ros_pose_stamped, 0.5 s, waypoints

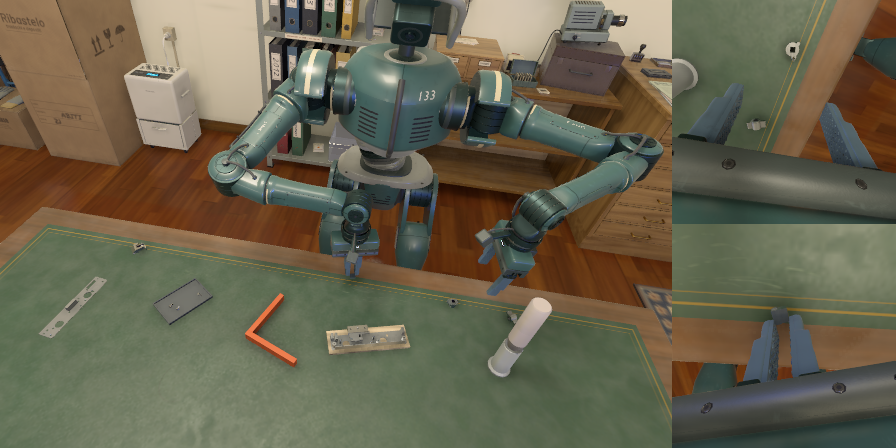R 340 -47 34, 1 3 -100, 28 -96 -2, 12. L 383 257 146, -7 -14 -99, -99 -14 8, 74. Base. Camera 999 -20 796, -73 -9 -68, -17 98 6
right_pose: {position: {x: 0.3397, y: -0.0469, z: 0.0340}, orientation: {x: -0.990, y: -0.139, z: -0.009, w: 0.012}}
right_gripper: {position: 0.0123}
left_pose: {position: {x: 0.3834, y: 0.2574, z: 0.1458}, orientation: {x: 0.755, y: -0.651, z: 0.021, w: 0.075}}
left_gripper: {position: 0.0741}
base: {forward: 0.0000, left: 0.0000, turn_left: 0.000}

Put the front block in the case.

right_pose: {position: {x: 0.3688, y: -0.0312, z: 0.0828}, orientation: {x: -0.933, y: -0.315, z: -0.129, w: 0.120}}
right_gripper: {position: 0.0000}
left_pose: {position: {x: 0.4131, y: 0.1426, z: 0.1745}, orientation: {x: 0.881, y: -0.393, z: 0.005, w: 0.264}}
left_gripper: {position: 0.0146}
